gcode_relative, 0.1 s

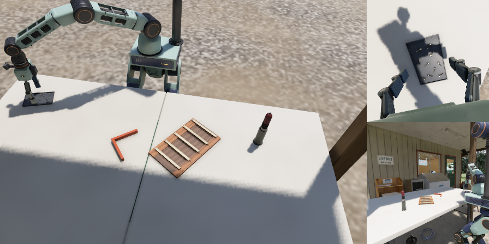R 412 -526 45, 1 1 -100, -94 -34 -1, 114. Base. Camera 1333 349 1035, -66 -6 -75, -15 99 5

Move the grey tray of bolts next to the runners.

G91 G1 X-0.3 Y0.4 Z-3.5
